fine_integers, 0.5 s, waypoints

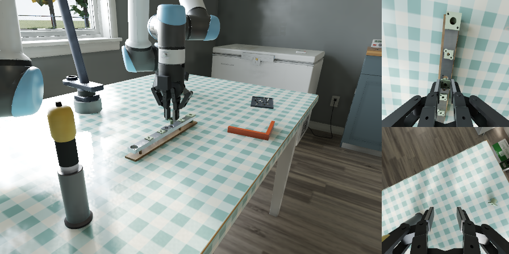R 498 -569 219, 33 -4 -94, -40 -91 -11, 45. L 398 8 76, 1 -1 -100, 99 15 1, 19. Camera 843 -585 342, -49 78 -39, 84 54 3
49826,-56932,21930,-29899,6504,-5268,4475,39771,765,7554,20404,23691,-12,1861

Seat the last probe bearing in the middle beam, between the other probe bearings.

46608,-67201,16524,-29119,11078,-2766,4385,39745,764,7587,20360,23711,-47,893
